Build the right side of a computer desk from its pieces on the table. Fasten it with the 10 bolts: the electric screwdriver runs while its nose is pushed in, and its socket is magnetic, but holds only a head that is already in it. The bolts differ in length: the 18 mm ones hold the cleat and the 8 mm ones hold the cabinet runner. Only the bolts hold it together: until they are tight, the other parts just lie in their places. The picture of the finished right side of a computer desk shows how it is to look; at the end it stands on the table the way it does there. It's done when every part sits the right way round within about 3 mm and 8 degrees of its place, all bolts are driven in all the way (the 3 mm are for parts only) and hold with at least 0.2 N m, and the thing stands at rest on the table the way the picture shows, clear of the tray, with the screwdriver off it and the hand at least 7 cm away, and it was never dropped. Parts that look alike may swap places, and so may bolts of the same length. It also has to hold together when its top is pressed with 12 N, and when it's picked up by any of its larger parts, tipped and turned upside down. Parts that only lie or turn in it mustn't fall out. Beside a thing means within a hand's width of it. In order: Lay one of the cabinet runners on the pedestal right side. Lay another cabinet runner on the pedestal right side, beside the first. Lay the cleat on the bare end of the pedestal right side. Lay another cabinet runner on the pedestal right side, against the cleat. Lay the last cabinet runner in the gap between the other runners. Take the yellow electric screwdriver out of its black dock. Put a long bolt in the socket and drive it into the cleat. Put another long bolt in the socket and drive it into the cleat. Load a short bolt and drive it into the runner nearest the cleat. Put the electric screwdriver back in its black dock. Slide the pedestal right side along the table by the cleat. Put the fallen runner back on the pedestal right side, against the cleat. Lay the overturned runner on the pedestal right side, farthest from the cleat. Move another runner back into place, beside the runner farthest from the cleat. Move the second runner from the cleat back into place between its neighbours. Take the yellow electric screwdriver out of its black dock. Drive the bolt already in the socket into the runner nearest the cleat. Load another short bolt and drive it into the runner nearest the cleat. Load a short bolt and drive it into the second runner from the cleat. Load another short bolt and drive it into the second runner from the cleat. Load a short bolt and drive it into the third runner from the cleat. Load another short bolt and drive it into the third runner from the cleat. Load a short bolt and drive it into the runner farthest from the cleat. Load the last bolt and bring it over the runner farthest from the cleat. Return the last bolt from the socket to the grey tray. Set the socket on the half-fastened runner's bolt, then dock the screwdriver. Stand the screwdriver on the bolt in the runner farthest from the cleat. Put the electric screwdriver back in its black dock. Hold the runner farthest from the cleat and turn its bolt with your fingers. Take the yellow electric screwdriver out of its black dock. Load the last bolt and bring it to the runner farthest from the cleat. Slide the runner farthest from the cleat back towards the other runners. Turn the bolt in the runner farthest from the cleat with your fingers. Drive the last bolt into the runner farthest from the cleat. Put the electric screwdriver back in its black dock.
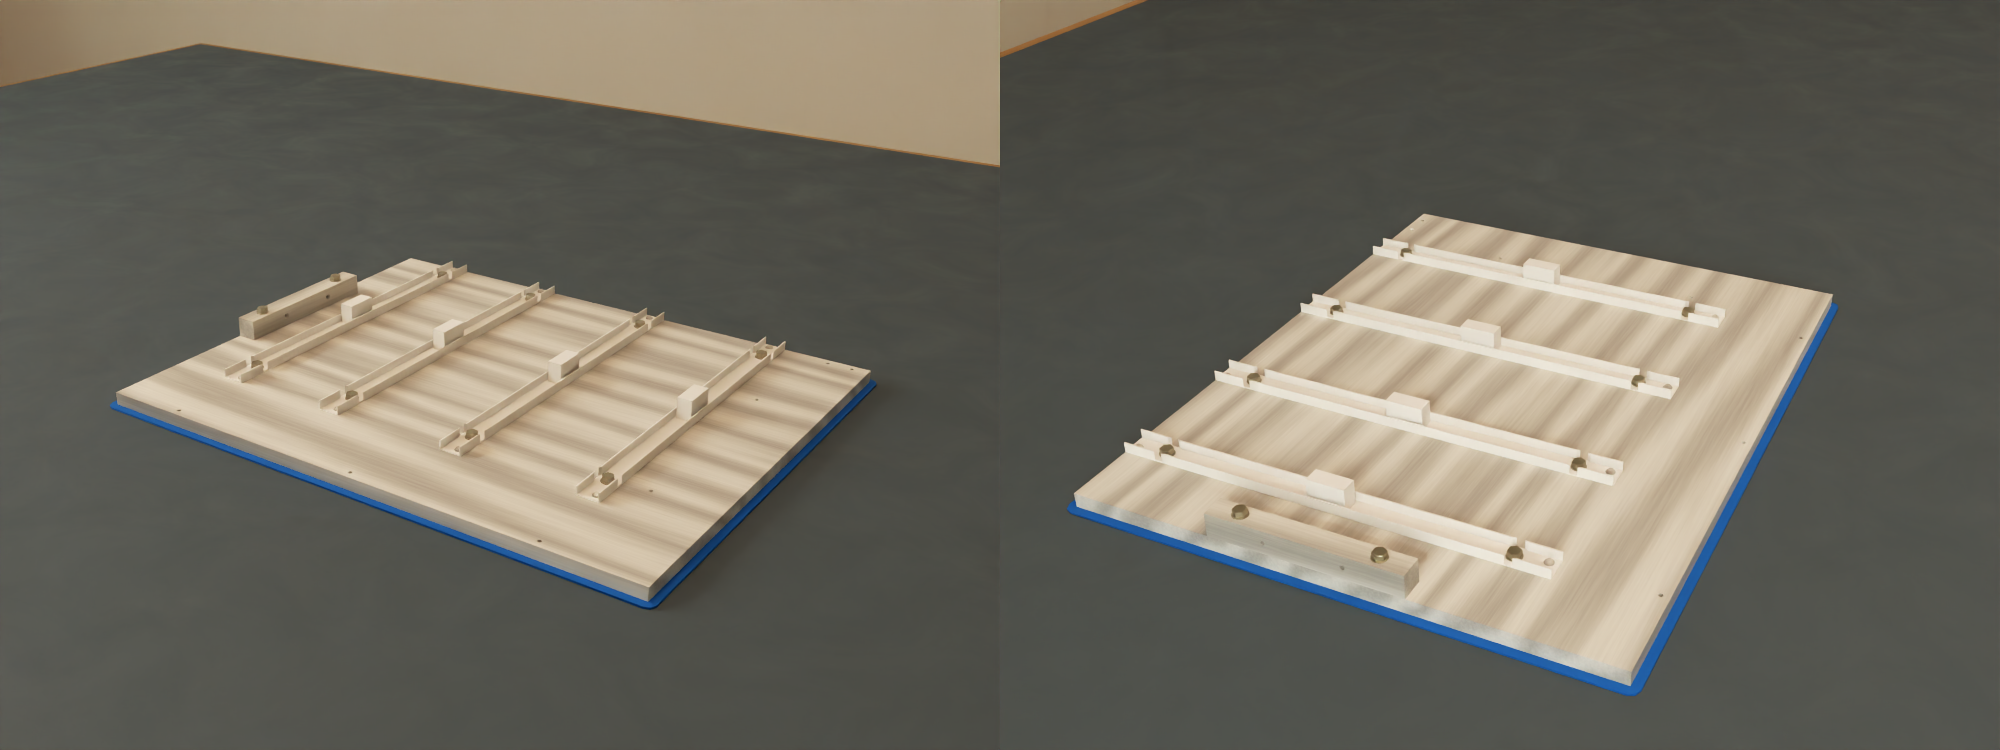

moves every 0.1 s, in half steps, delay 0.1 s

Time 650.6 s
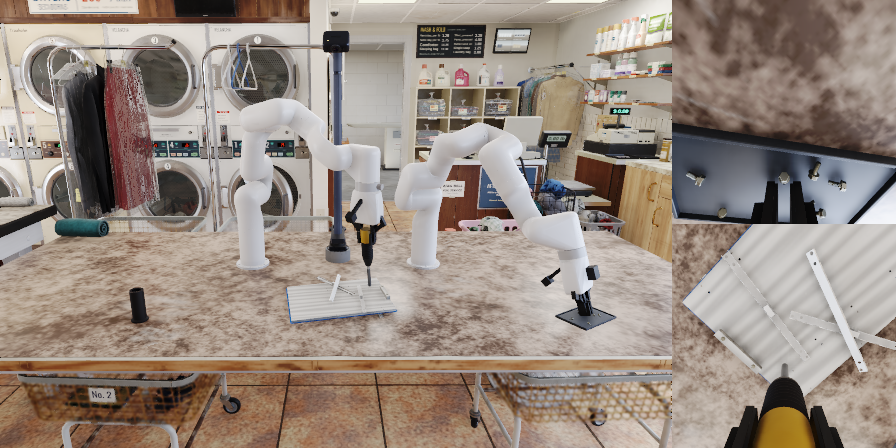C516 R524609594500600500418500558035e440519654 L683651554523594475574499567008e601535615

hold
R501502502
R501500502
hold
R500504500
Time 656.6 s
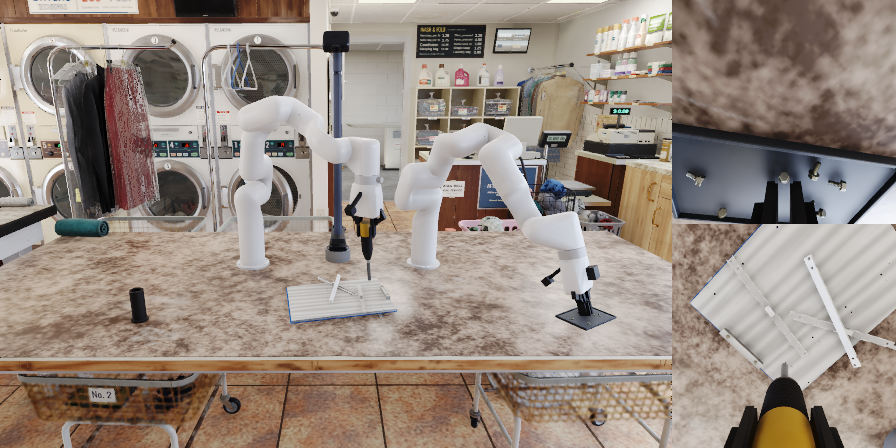C516 R523603593500600500418500558035e439518654 L683651554523594475574499567008e601535615

hold
hold
hold
hold
hold
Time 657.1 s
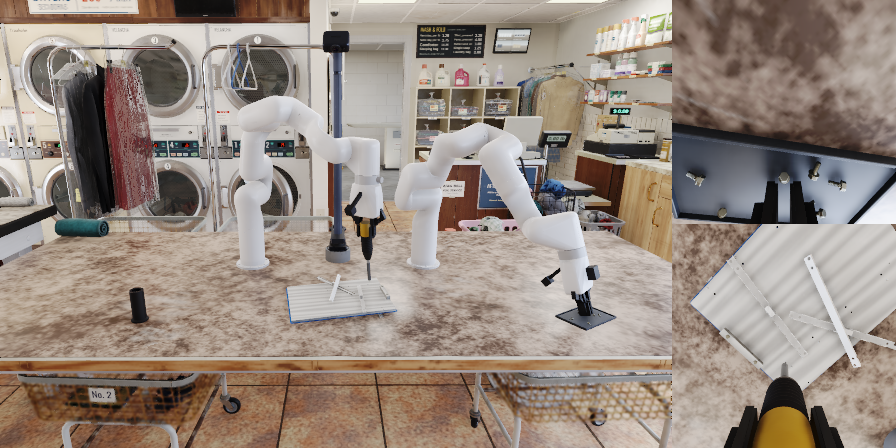C516 R523603593500600500418500558035e439518654 L683651554523594475574499567008e601535615

hold
hold
hold
hold
hold
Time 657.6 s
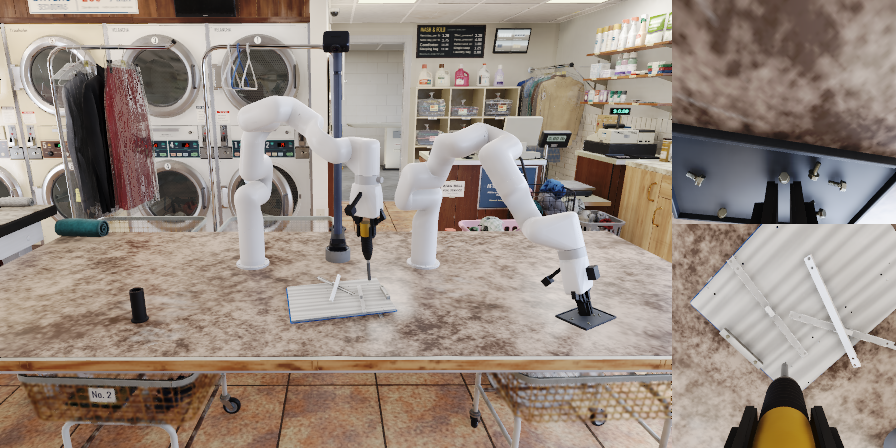C516 R523603593500600500418500558035e439518654 L683651554523594475574499567008e601535615

hold
hold
hold
hold
hold
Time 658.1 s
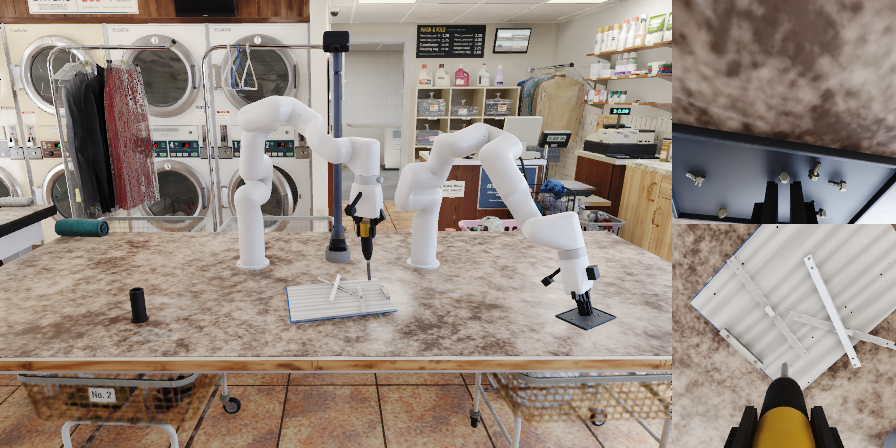C516 R523603593500600500418500558035e439518654 L683651554523594475574499567008e601535615

hold
hold
hold
hold
hold
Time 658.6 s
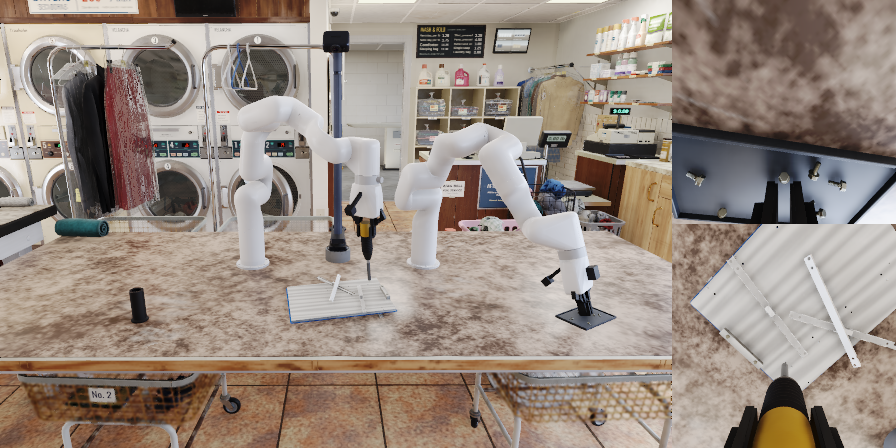C516 R523603593500600500418500558035e439518654 L683651554523594475574499567008e601535615

hold
hold
hold
hold
hold
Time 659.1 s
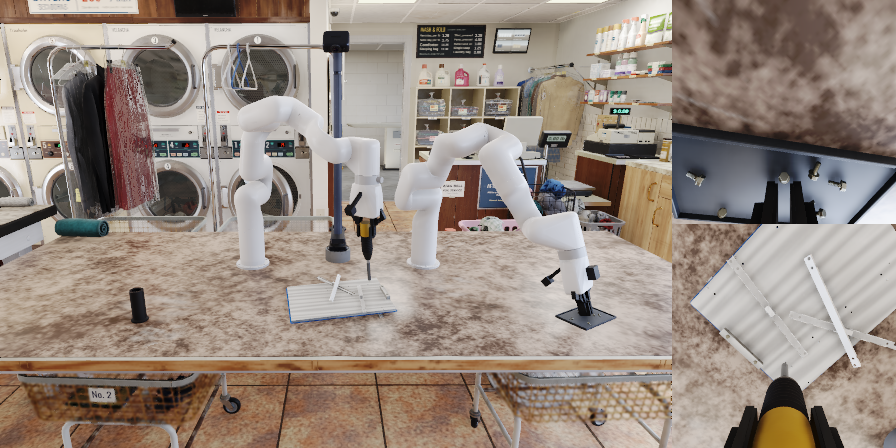C516 R523603593500600500418500558035e439518654 L683651554523594475574499567008e601535615

hold
hold
hold
hold
hold
